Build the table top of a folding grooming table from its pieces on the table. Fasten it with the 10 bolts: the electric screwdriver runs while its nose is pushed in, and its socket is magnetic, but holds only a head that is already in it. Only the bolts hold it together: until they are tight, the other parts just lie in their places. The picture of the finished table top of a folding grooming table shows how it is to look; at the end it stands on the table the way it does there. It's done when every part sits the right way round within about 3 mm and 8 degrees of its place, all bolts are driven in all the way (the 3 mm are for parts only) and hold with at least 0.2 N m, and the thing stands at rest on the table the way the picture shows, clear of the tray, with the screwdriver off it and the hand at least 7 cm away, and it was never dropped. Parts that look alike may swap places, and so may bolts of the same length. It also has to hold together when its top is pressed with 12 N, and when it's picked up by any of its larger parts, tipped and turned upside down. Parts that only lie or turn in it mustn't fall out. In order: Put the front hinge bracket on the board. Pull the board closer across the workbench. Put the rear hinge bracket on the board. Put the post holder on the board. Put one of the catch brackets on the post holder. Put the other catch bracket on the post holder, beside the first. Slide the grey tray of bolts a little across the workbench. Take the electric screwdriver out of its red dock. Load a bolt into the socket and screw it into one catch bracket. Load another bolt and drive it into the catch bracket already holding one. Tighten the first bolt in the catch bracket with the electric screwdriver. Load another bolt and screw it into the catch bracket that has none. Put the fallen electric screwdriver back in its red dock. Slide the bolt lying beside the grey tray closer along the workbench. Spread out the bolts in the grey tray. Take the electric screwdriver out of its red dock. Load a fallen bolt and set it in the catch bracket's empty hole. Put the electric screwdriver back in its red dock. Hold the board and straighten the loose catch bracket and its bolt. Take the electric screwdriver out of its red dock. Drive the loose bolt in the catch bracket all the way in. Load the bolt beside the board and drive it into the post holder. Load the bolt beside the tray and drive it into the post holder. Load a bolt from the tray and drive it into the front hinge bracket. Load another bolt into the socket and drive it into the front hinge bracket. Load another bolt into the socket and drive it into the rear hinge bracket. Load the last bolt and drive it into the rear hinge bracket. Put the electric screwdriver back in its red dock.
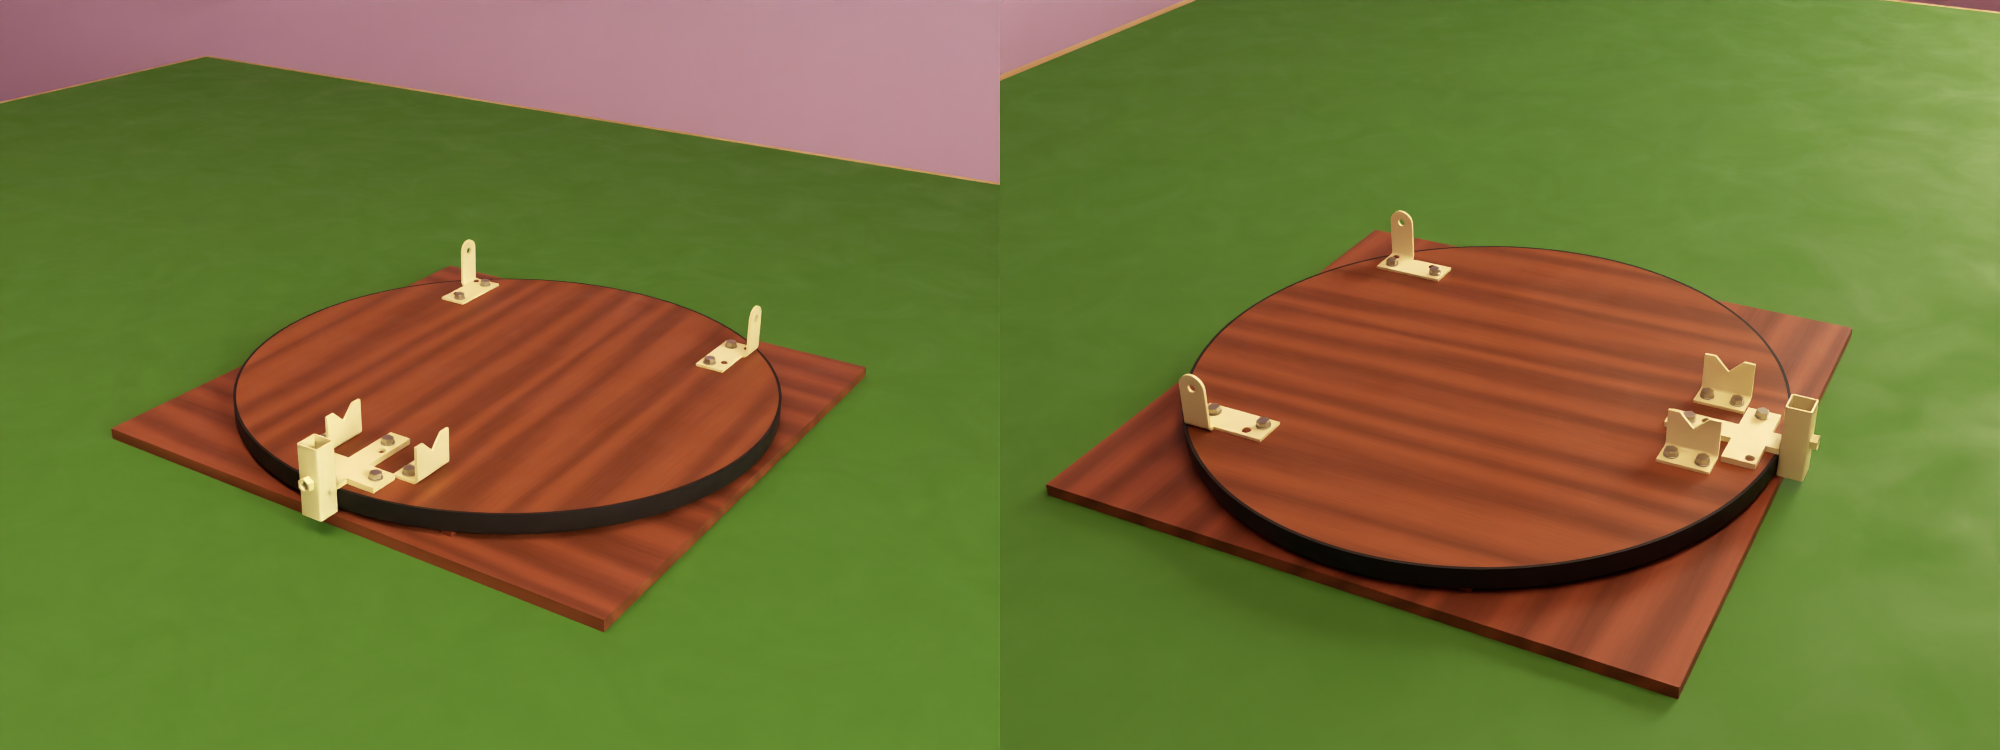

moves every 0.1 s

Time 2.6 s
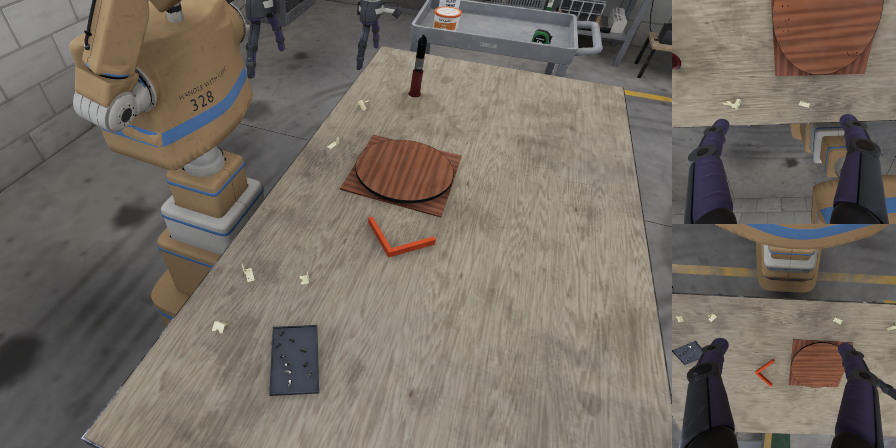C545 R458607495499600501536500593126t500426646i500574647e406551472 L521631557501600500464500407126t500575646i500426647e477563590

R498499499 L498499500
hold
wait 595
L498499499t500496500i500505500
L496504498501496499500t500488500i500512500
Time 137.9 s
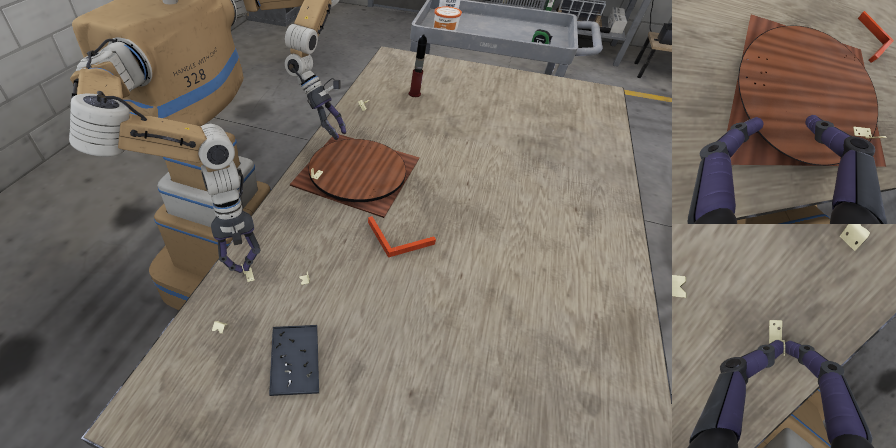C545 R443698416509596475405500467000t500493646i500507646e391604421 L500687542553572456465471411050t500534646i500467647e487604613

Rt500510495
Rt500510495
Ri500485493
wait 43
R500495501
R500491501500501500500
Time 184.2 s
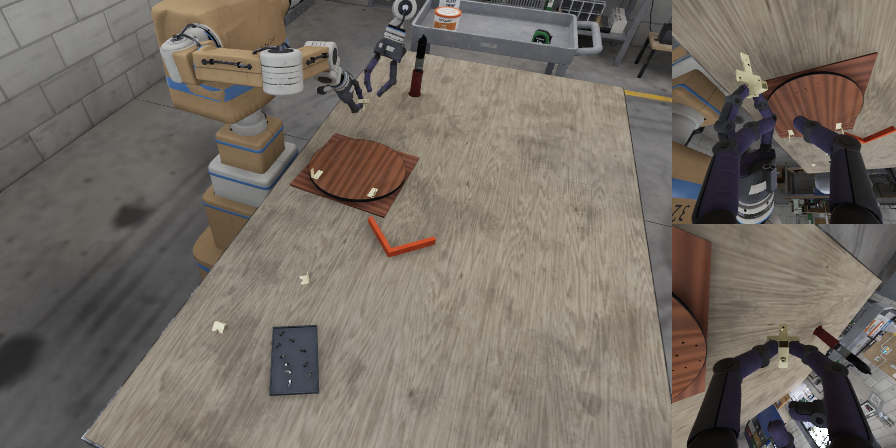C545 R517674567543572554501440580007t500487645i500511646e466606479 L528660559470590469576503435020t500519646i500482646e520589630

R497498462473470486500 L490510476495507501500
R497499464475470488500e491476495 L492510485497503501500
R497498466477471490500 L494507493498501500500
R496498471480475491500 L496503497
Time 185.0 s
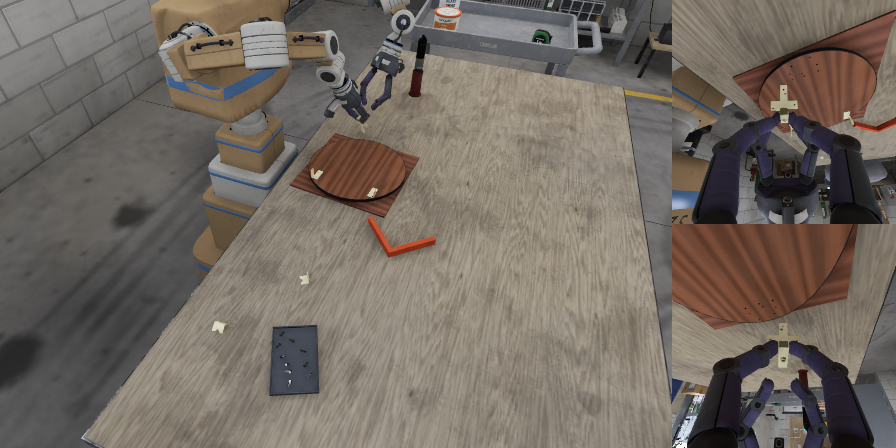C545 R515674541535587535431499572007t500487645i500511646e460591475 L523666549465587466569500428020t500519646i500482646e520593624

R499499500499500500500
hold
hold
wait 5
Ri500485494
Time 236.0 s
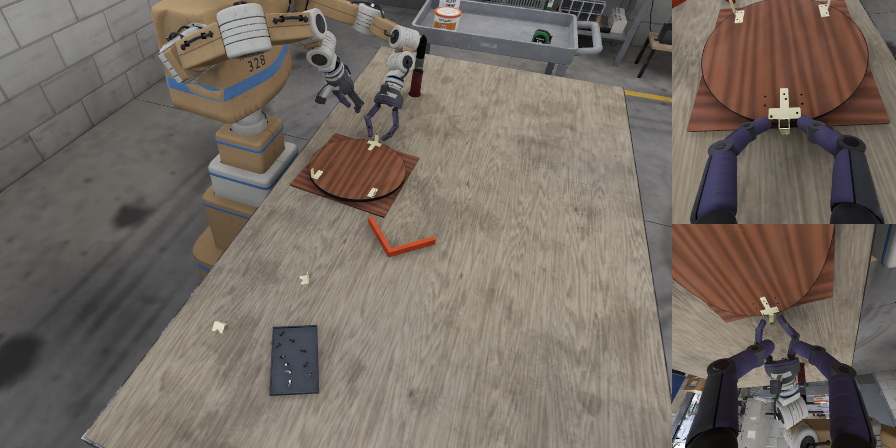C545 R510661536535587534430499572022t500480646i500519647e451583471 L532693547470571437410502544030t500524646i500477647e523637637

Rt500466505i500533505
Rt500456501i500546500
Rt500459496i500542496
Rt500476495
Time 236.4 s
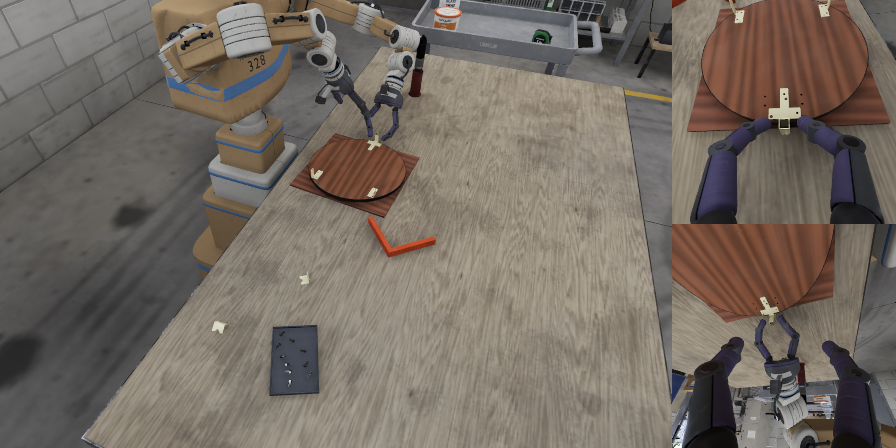C545 R510661536535587534430499572096t500443651i500555651e451583471 L532693547470571437410502544030t500524646i500477647e523637637

Rt500489496
hold
hold
hold
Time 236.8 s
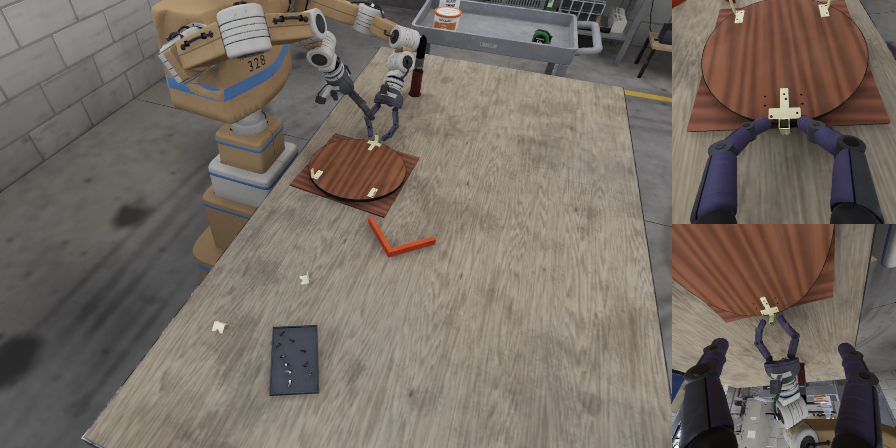C545 R510661536535587534430499572126t500426646i500574647e451583471 L532693547470571437410502544030t500524646i500477647e523637637

hold
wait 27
Rt500502501i500498500
R496500496500502501500t500513501i500488500 L499496502
R492503490500504503500t500513500 L499494503
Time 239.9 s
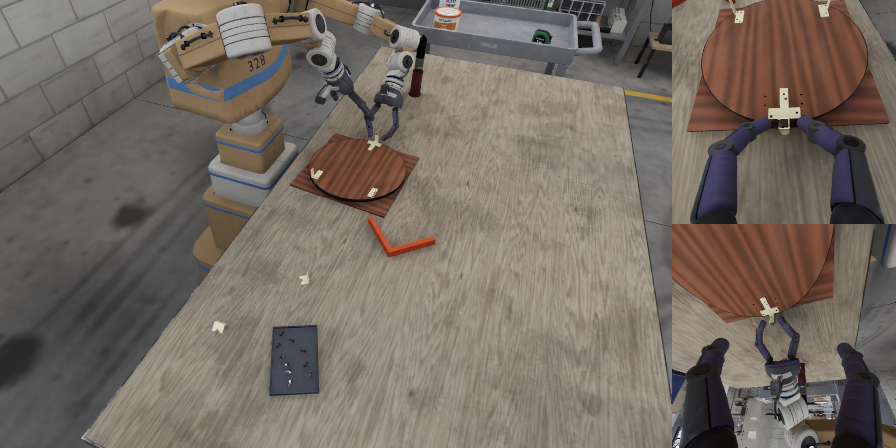C545 R509661536535587534431499573124t500429647i500570647e450583470 L532693548470571437410502544030t500524646i500477647e524637638

R487506481500507505500t500510499i500490499 L500489504
R482509473500510508500t500506499i500490499 L502483506
R478511468500513509500t500505500i500489500e485503485 L502480507
R475513463500514510500t500506500i500488500 L502480507
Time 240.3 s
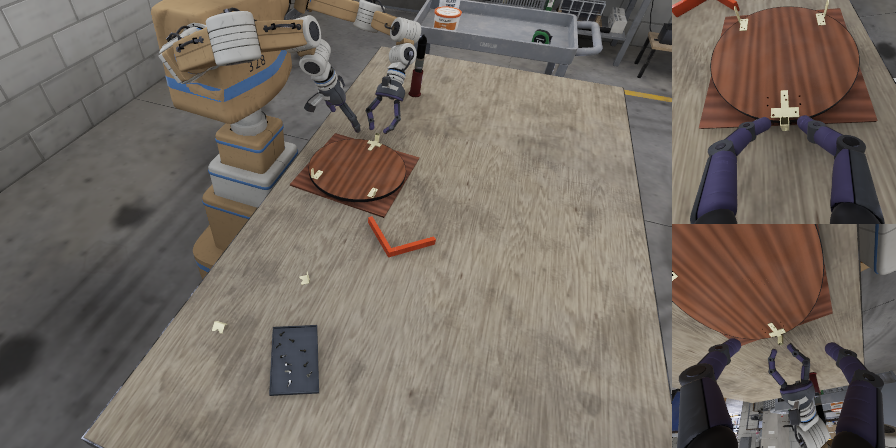C545 R503666525530591529443492582097t500442646i500555647e445584464 L533687550470571436410502544030t500524646i500477647e524635640

R474513461499515511500t500506500i500488499 L501485506
R474513462498516511500t500507500i500488495 L500491503
R473514461498517510500t500508500i500488489e483503486 L499496501
R473514460498517510500t500508500i500487485
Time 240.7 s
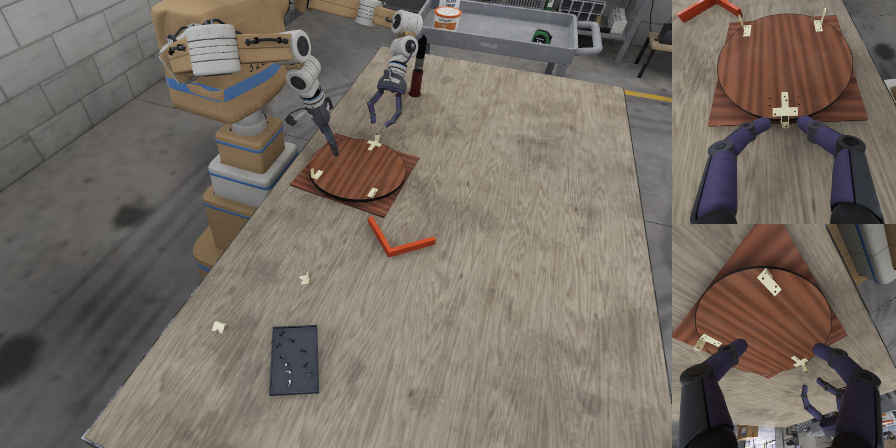C545 R492672507522595522466486593073t500450646i500540642e436586457 L534683551470571437410502544030t500524646i500477647e525632641

R474513460497516510500t500508497i500489489
R474514460497516510500t500508493i500489494
R475514461496517509500t500508490i500491498
R475515461496517508500t500512487i500494499e485515488
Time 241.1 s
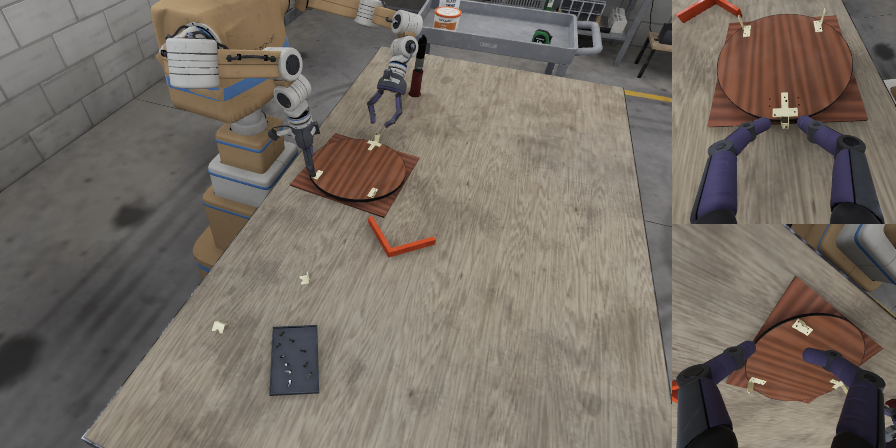C545 R481679488513598514492487599049t500461640i500526631e428590450 L533683551470571437410502544030t500524646i500477647e525632641

R475515460496516508500t500511490i500496499
R475515461495516507500t500509494i500498500
R477513463495515507500t500506498
R479510466495514506500t500505500
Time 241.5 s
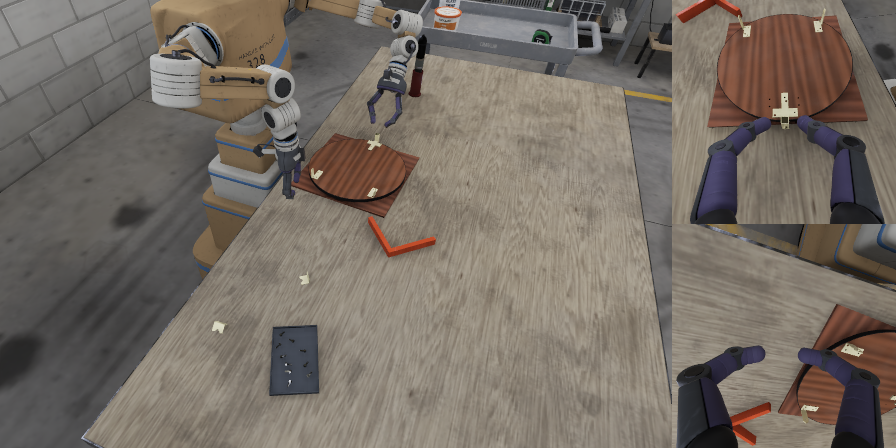C545 R471686472506600507515492599034t500472630i500523630e420596446 L533683551470571437410502544030t500524646i500477647e525632641

R484507474496511505500t500505500
R487506481496509503500t500503500
R492503491497505502500
hold
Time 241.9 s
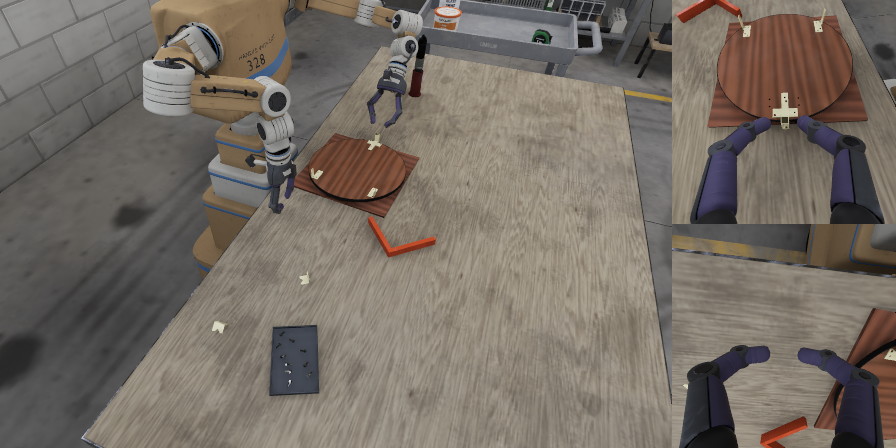C545 R465689461500600502530498595028t500477630i500522631e417598444 L533683551470571437410502544030t500524646i500477647e525632641

hold
R500498501
hold
hold
B500497500
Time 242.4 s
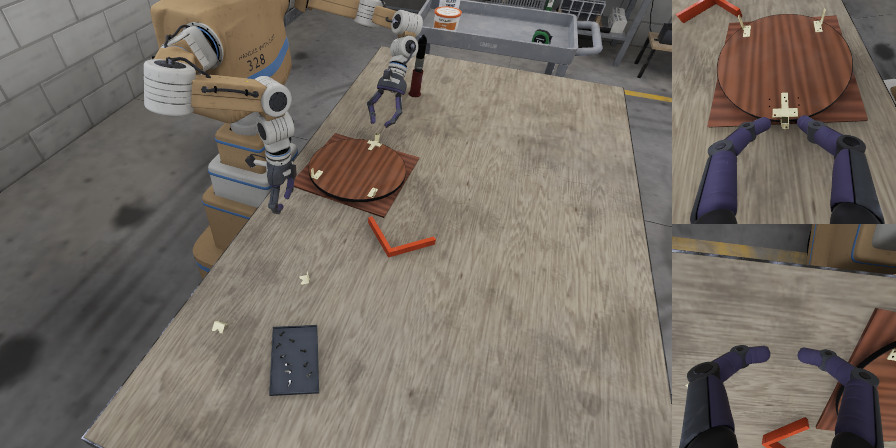C545 R465690461499600501531499595028t500477630i500522631e417598444 L533683551470571437410502544030t500524646i500477647e525632641

B500488500
B500477500
B501467500
B501459500
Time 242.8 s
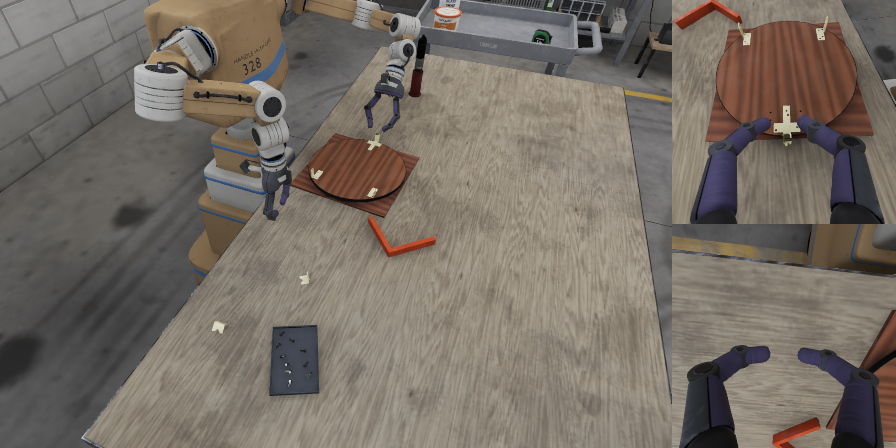C545 R461689453499600501531500595028t500477630i500522631e414598436 L530683543470571436410502544030t500524646i500477647e522632632

B500451501
B500443501
B501439500
B501434500
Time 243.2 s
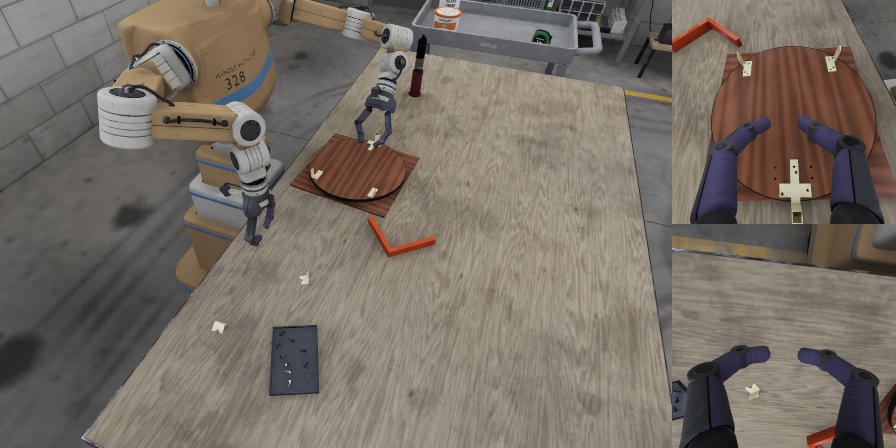C545 R453689430499600501531500595028t500477630i500522631e406598413 L522683520470571436410502544030t500524646i500477647e513632610

B501434500
B501433500
B500437500
B500440501
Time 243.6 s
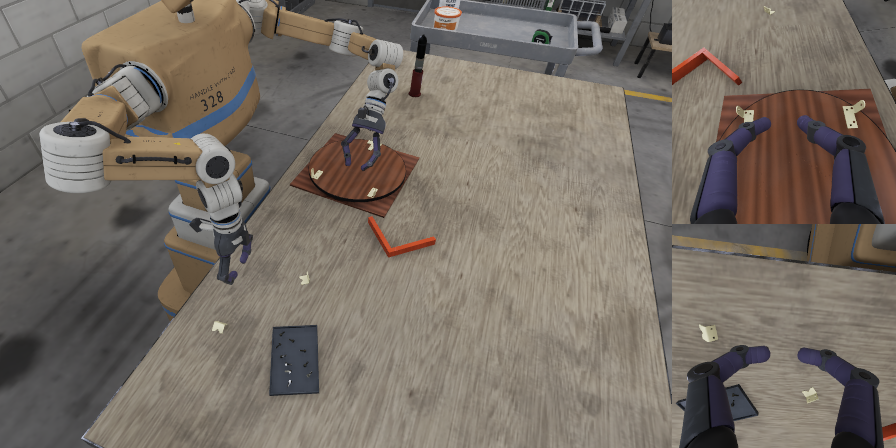C545 R444689406499600501531499595028t500477630i500522631e396598386 L513683496470571437410502544030t500524646i500477647e503632583

B501448501
L500499504 B501453500
B500462500
B500473500
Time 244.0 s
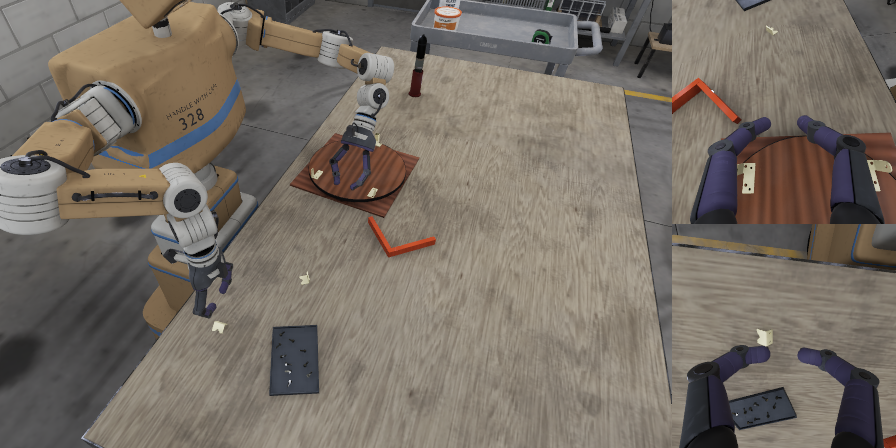C545 R436690383499600501531499595028t500477630i500522631e389598367 L504683474470572437410502544030t500524646i500477647e495632564

B500483500
hold
hold
hold
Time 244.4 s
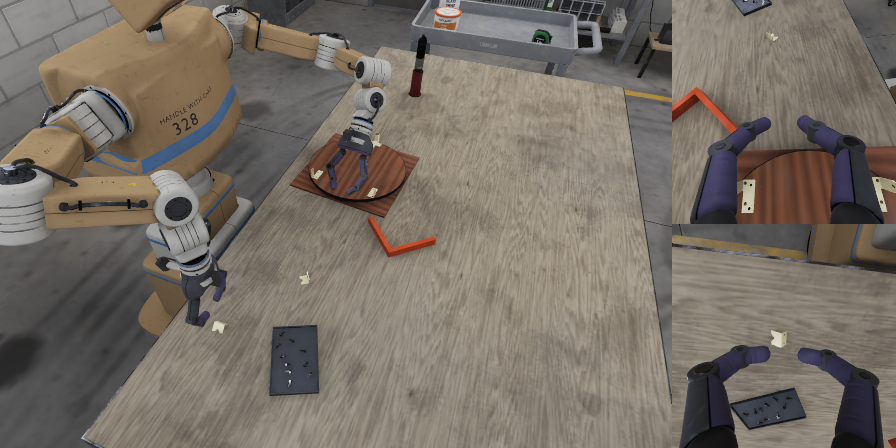C545 R434689380499600501530499595028t500477630i500522631e387598363 L503683470470571437410502544030t500524646i500477647e494632560

hold
hold
hold
hold
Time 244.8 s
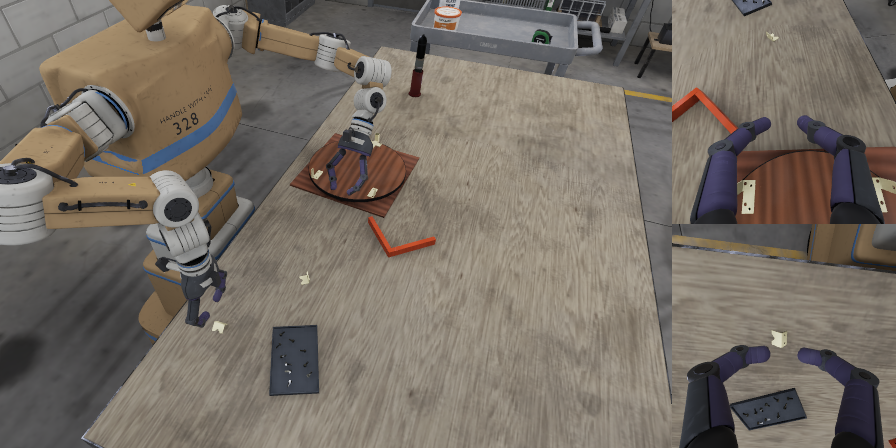C545 R434690380499600501531499595028t500477630i500522631e387598363 L503683470470571437410502544030t500524646i500477647e494632560

hold
hold
hold
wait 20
R499500501
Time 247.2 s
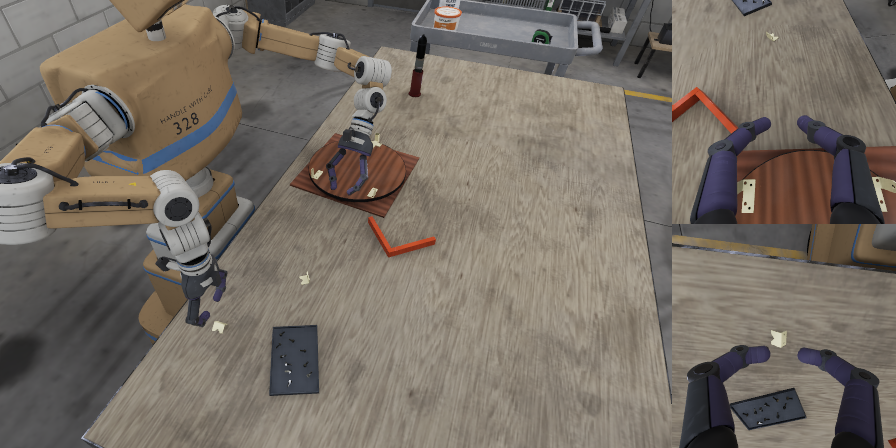C545 R434689380499600501530499595028t500477630i500522631e387598363 L503683470470571437410502544030t500524646i500477647e494632560

R498511499
R497520497
R497514498
R498503500
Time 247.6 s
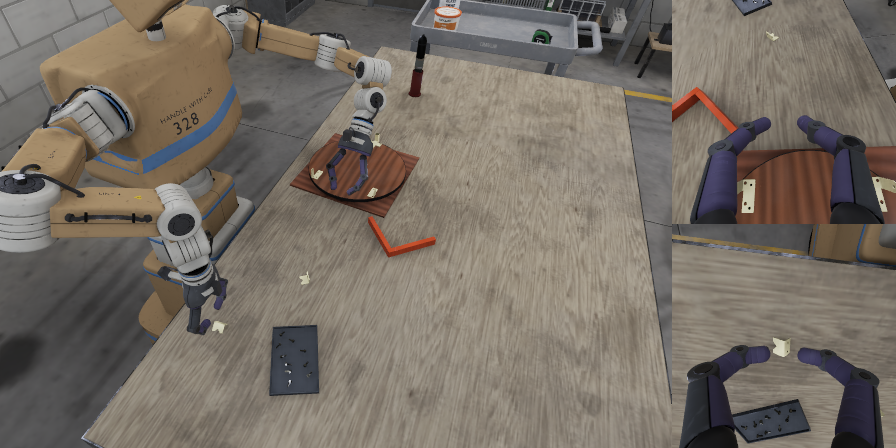C545 R434696379499600501530499595028t500477630i500522631e388601363 L503683470470571437410502544030t500524646i500477647e494632560

R499499502
hold
hold
hold
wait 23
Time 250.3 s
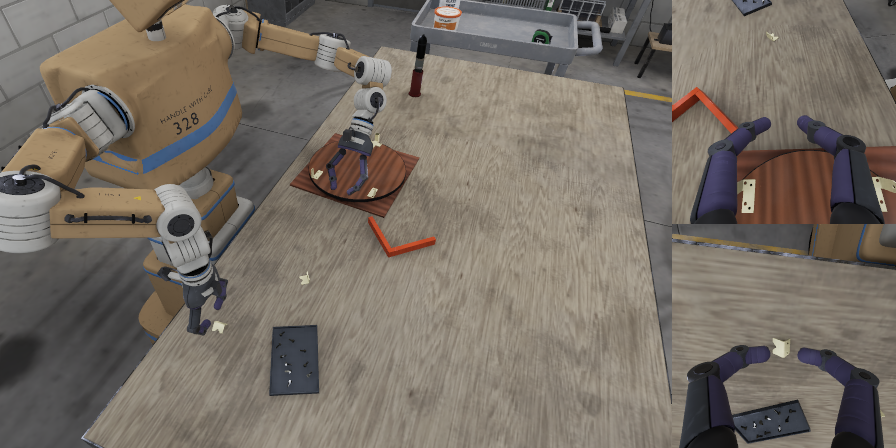C545 R434696379499600501530499595028t500477630i500522631e388602363 L503683470470571437410502544030t500524646i500477647e494632560

R500502501
R500507500500500501500
R500511499e507510500
R500512500
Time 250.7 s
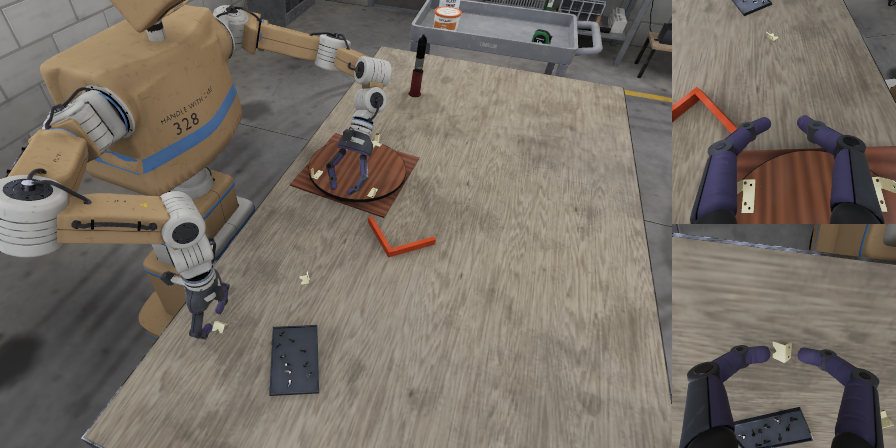C545 R434700378498600501531499595028t500477630i500522631e389604363 L503683470470571437410502544030t500524646i500477647e494632560

R500511500
R500507500500500500500
R499505501
R499504502e502507499
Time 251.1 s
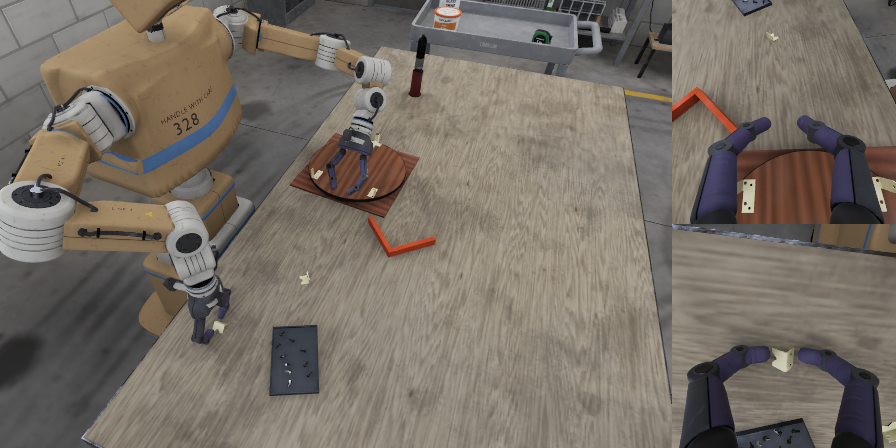C545 R434704378498600501531499595028t500477630i500522631e390606362 L503683470470571437410502544030t500524646i500477647e494632560

hold
R499500501
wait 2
Ri500498500
R499500501t500503499i500494498
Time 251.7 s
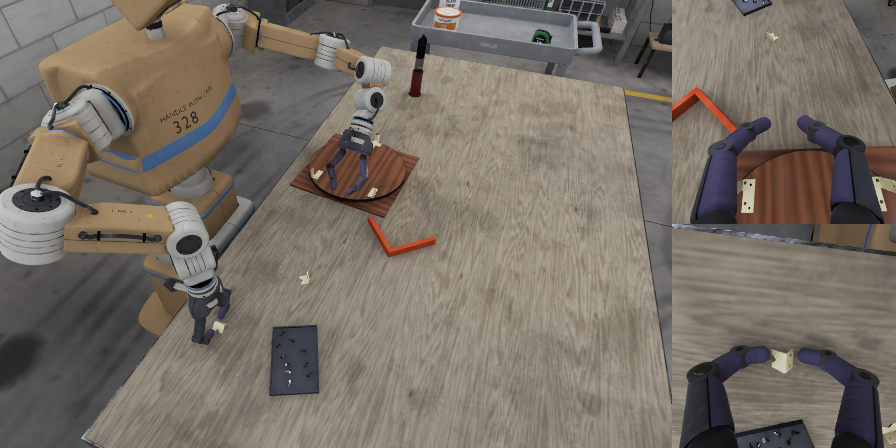C545 R434704378498600501531499595028t500477630i500522630e390608362 L503683471470571437410502544030t500524646i500477647e494632560

hold
hold
Rt500499502i500504502
Rt500498502
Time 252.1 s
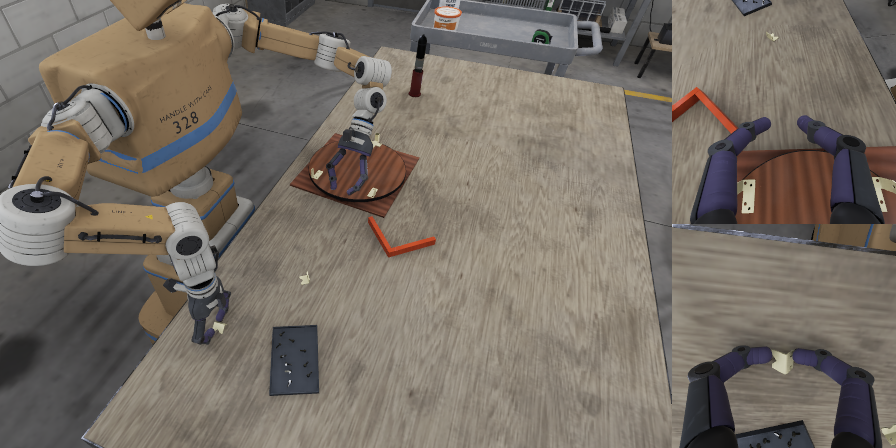C545 R434704378498600501531499595021t500479629i500517629e390608362 L503683470470571437410502544030t500524646i500477647e494632560

Rt500497502
Rt500497502i500503501
Ri500503501
Rt500497502i500503501
Ri500503501
Rt500497502i500503501
hold
Rt500497502i500503502
Rt500496502i500503502
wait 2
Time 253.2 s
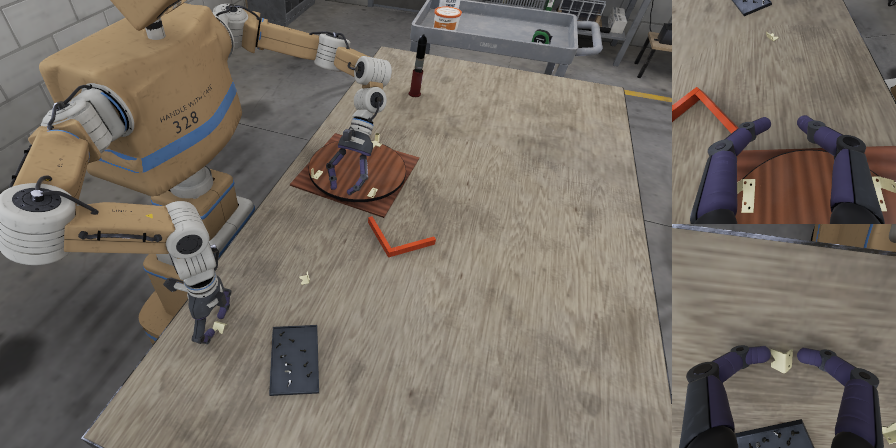C545 R434704378498600501531499595028t500477630i500522630e390608362 L503683471470571436410502544030t500524646i500477647e494632560

Rt500497502i500503502
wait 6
Rt500497502
hold
R498499501
R498498501t500498503
R498499501i500503502
hold
Rt500504500i500495500
Rt500505499i500494499
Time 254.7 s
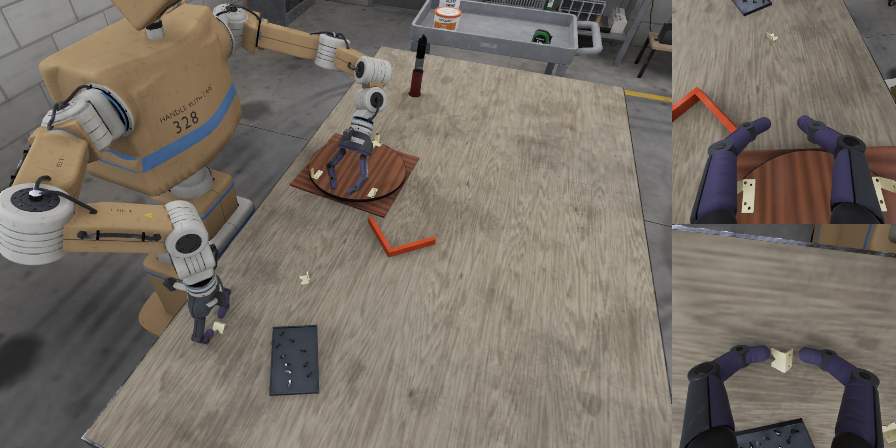C545 R434704378498600501531499595030t500477631i500523632e390607362 L503683471470571437410502544030t500524646i500477647e494632560

hold
R499500501t500504499i500494499
Ri500495500
Ri500495500
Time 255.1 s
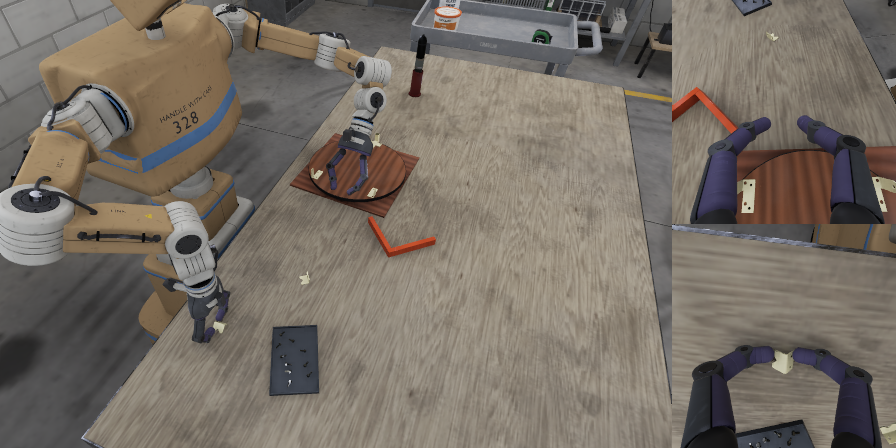C545 R434704378498600501531499595018t500482630i500517631e390608362 L503683470470571437410502544030t500524646i500477647e494632560

Rt500498500i500499500
Rt500500499i500497498
Rt500503498i500494497
Rt500504498i500493496
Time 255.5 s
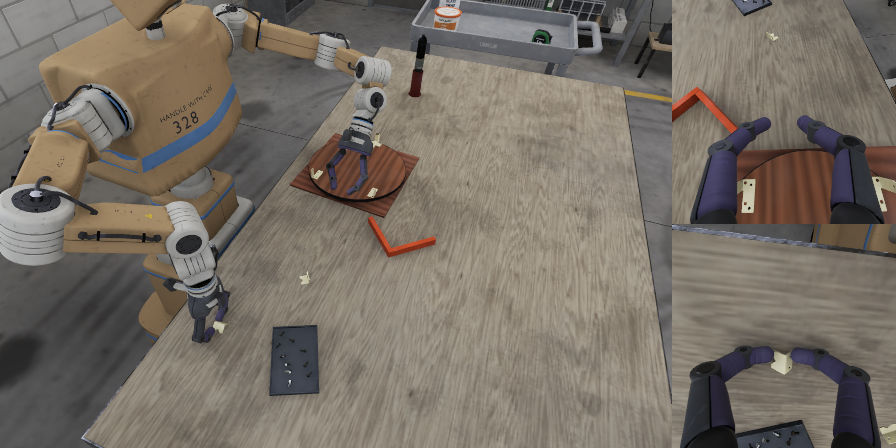C545 R434704379498600501531499595017t500481630i500515630e390608362 L503683470470571437410502544030t500524646i500477647e494632560

hold
Rt500505498i500494497
Rt500503499i500496499
hold
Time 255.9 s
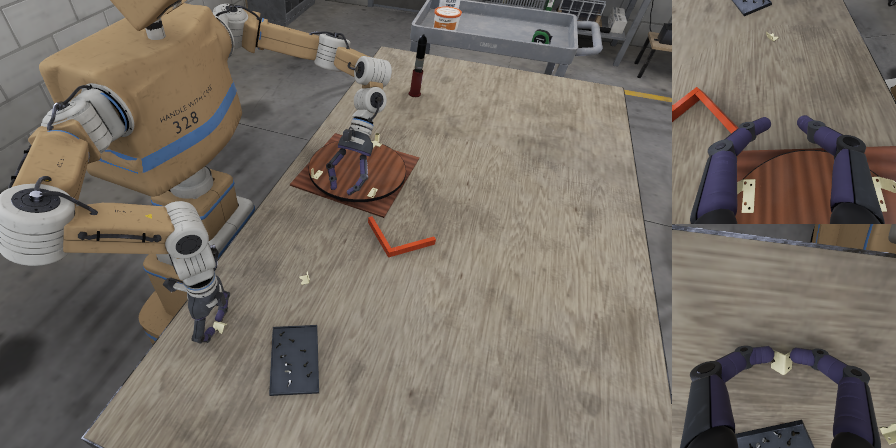C545 R434704378498600501531499595016t500482630i500514630e390608362 L503683470470571437410502544030t500524646i500477647e494632560

hold
hold
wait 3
Lt500499500i500501500
R499496502 L498498501498503497500t500495500i500505500
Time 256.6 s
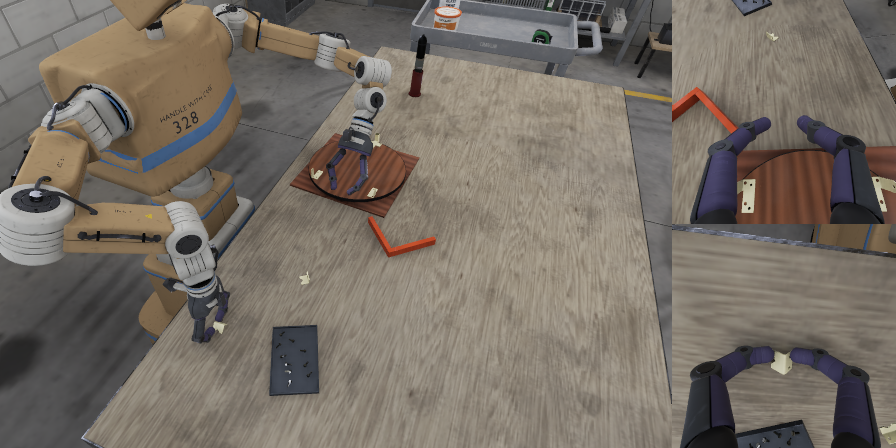C545 R434704378498600501531499595016t500482630i500514630e390608362 L503683470470571436410503544029t500523646i500477647e494632560

R500493502 L497497502496507492500t500495500
R502487504501497499500t500504498 L496496503494513486500t500495500i500505500
R504482508501493498500 L495495503491519479500t500495500i500505500
R508482515503487496500 L494494503488524474500t500495500i500505500
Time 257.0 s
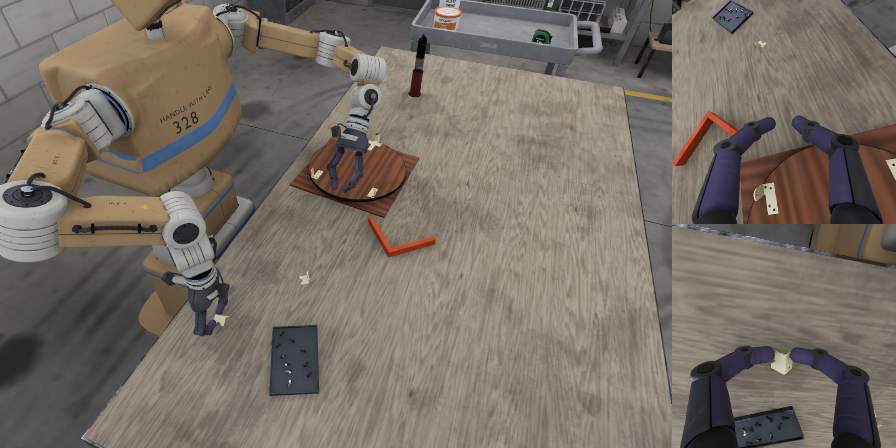C545 R435699380500600502526498597016t500482630i500514630e389606362 L501682471473572436423524559018t500517646i500482647e494632563

R512484522504480494500 L493493504487527471500t500497499i500504499
R516486527505474492500 L493492504487529469500t500494498i500509497
R518487531505471490500 L494493504487529469500t500490496i500514494
R519489533505470489500 L494493504487529469500i500514495
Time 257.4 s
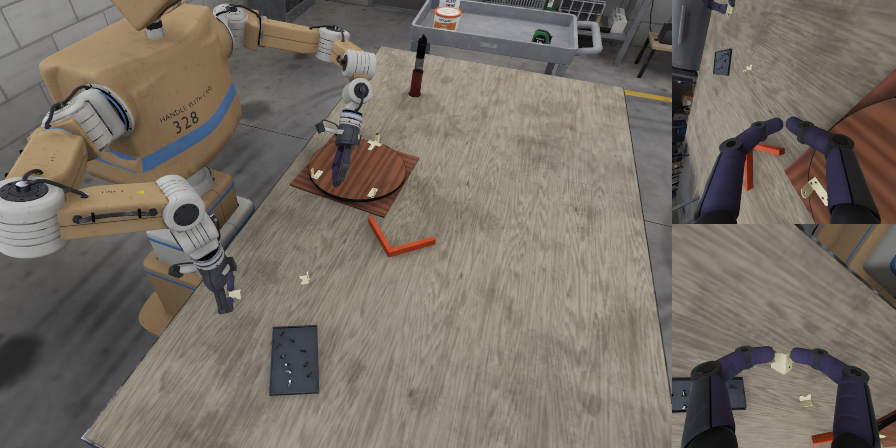C545 R443693393510599512483490598016t500482630i500514630e389604362 L498679472479570432481565574000t500508643i500494643e494630570

R521489534505469487500 L493493504487530468500t500504502i500495503
R521490533505470486500e505499502 L493493504488529468500i500492504
R521490534505469485500 L493493504489529468500e500494511
R520490533504470485500 L493492503489528468500
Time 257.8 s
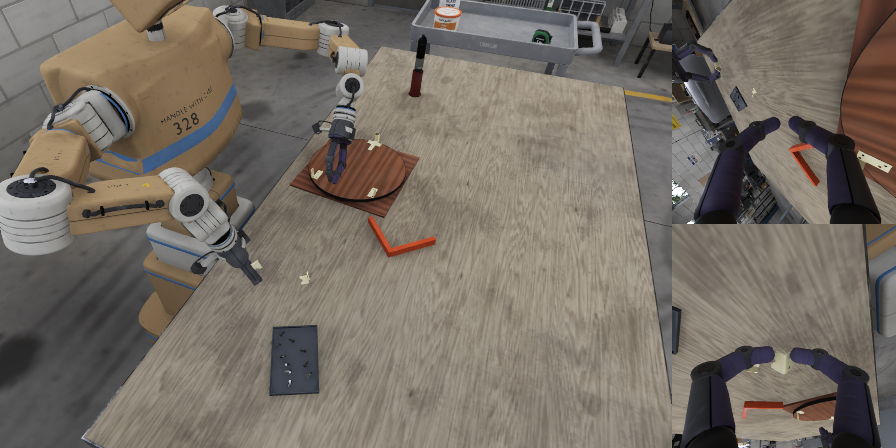C545 R451690407520595524443491582015t500482630i500514630e392604363 L496677473482569430538571560009t500513646i500488646e494629575

R520491532503472484500t500503499 L494492503489528468500
R520493532502472483500 L493493504489529468500
R520492532502473482500 L493492504489529467500
R519492532502474482500 L493492504489528467500
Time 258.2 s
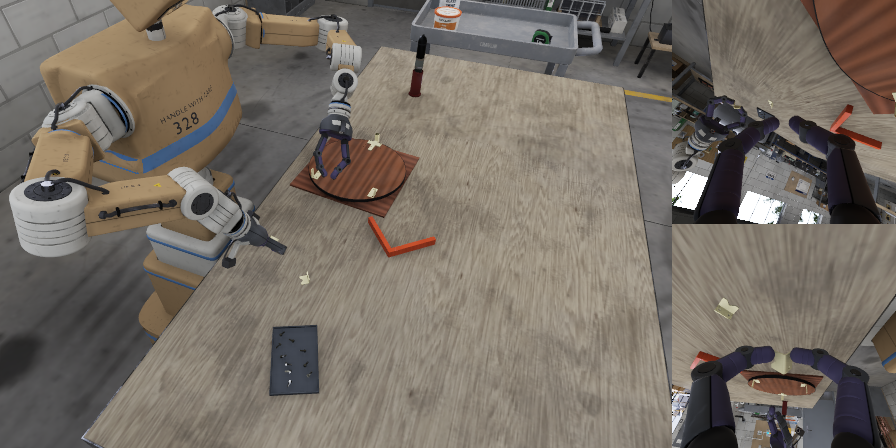C545 R461686423530587540412509546015t500482630i500514630e396606364 L493673474484565426590540517010t500514646i500487647e493627580

R519491532502475481500t500503498 L493493504489527467500
R520491532502476479500 L493493504489527467500e498495509
R521491533502476478500 L492493503489528466500
R520491532501478478500 L493493503489527466500
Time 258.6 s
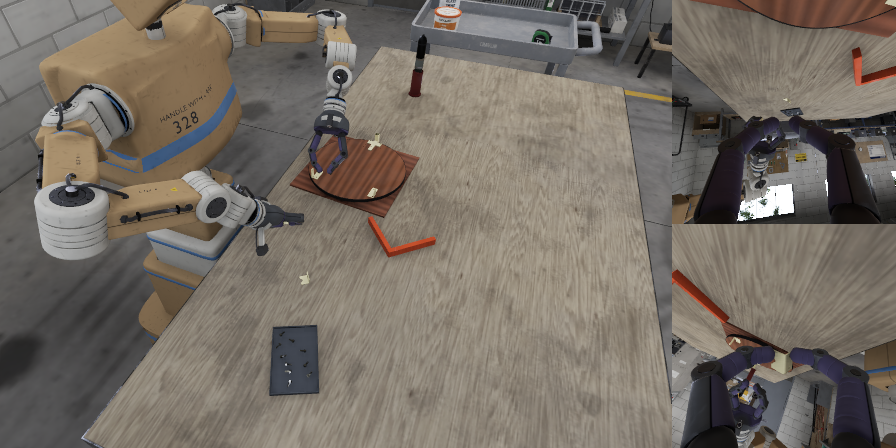C545 R469682436537576553407533516015t500482630i500514630e401609366 L491671475485562423598497479010t500514646i500487647e492625584

R519491532500479477500 L494494503488526466500
R519490532500480476500e516510507 L494493503488526466500
R519491531501481476500 L493493503488526465500e498497508
R519491530501482476500 L493492503488526465500
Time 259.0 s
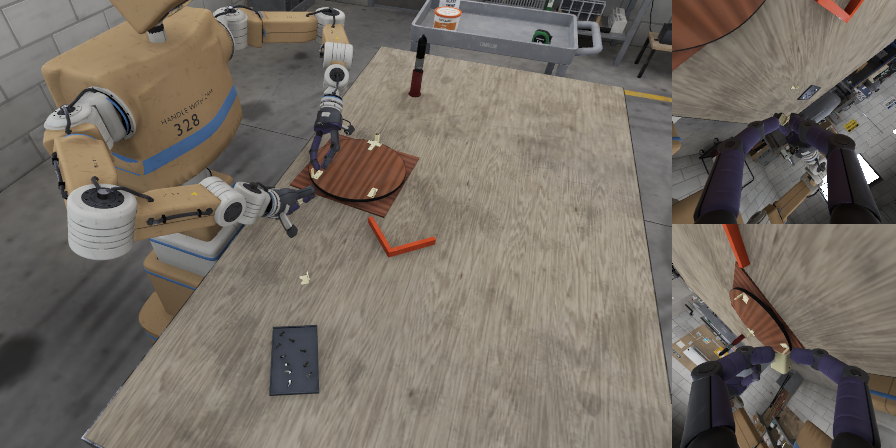C545 R477679450542562566423563489015t500482630i500514630e408613369 L488669476485557419567446450010t500514646i500487647e491625588

R518490527500485477500 L493491503487524466500
R514494522500489481500 L493496502488522468500
R511494517500492485500 L493495500489520470500
R506497510501495491500 L493498496491515476500
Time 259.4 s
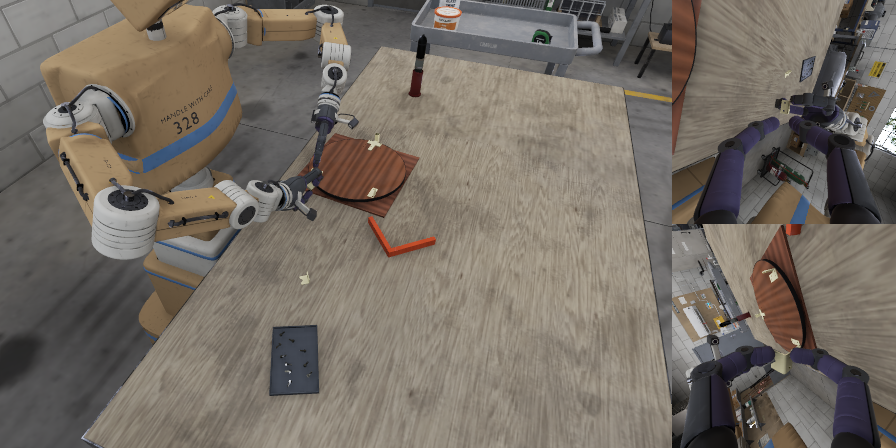C545 R484675461545550574448582476015t500482630i500514630e414618373 L486666477483550415514416447010t500514646i500487647e490624591

R502498504501498496500 L494502492493511483500
L495503491496506490500
L495503491498503495500
L496502494
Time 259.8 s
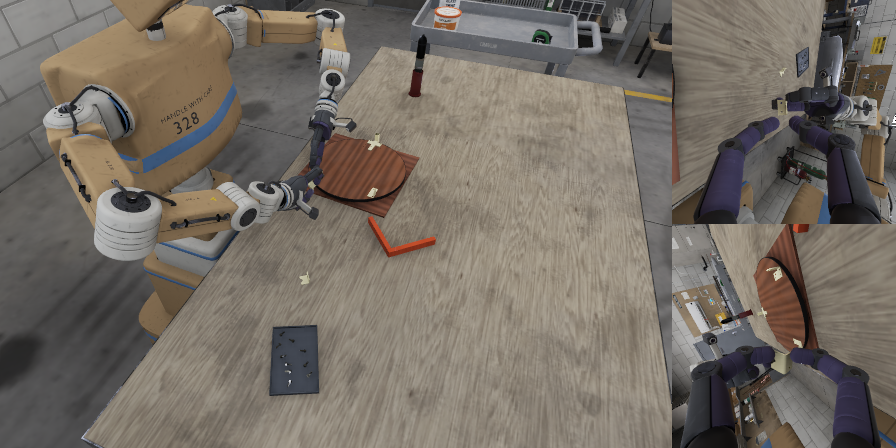C545 R485675462545548575451584476015t500482630i500514630e415619373 L484668473482548414493412453010t500514646i500487647e490626589

hold
hold
hold
hold
hold
hold
R499499501
hold
Ri500495498
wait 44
